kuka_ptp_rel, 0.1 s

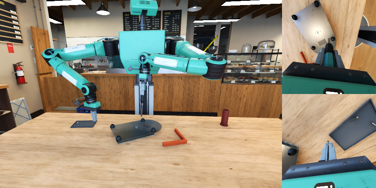R joints 69 66 -116 126 -124 57 -84, 343 -301 52, -3 7 -100, -45 -89 -5, 2. L joints 68 22 -89 136 67 -95 14, 313 19 231, 3 -8 -100, -99 12 -4, 28. Torso joints 727. Base. Camera 1146 82 431, -97 -9 -24, -9 100 -1

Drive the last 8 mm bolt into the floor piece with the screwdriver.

R: PTP_REL {A1 -0.60, A2 -0.97, A3 1.90, A4 -0.93, A5 2.22, A6 0.34, A7 7.15}
R: GRIP(0.4)
L: PTP_REL {A1 -0.17, A2 2.36, A3 0.27, A4 0.25, A5 -1.79, A6 2.94, A7 -6.16}
L: GRIP(0.0)
SET_torso({t1 -1.7})
